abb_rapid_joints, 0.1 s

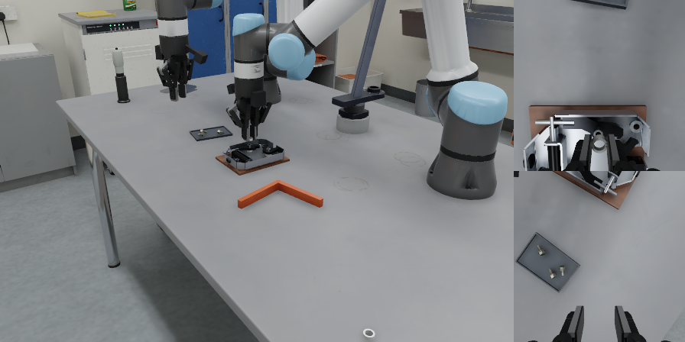R joints 13 5 113 118 90 -105, 498 -179 162, 0 -1 -100, 88 48 0, 32. L joints 40 17 115 132 90 -51, 373 -14 68, 0 0 -100, -100 1 0, 16. Camera 982 944 498, -50 -75 -44, -83 55 -1
T_ROB_R: MoveAbsJ [13.3,5.0,113.1,117.9,90.0,-105.5], vmax, fine, tool0;
T_ROB_R: g_MoveTo 31.6;
T_ROB_L: MoveAbsJ [39.8,17.1,114.7,132.1,90.1,-50.6], vmax, fine, tool0;
T_ROB_L: g_MoveTo 15.5;

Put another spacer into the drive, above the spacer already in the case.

T_ROB_L: MoveAbsJ [39.8,17.4,114.9,132.6,90.1,-50.6], vmax, fine, tool0;
T_ROB_L: g_MoveTo 6.2;
